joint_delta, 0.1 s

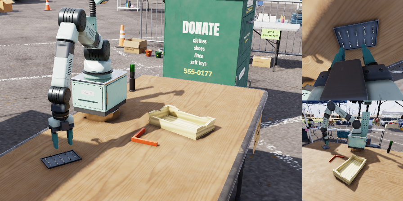R joints 77 53 -2 104 3 24 -49, 100 -495 67, 0 1 -100, -51 -86 0, 54. Camera 987 -1631 770, -37 87 -34, 92 39 2

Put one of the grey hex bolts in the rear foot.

R506521504520496459492474
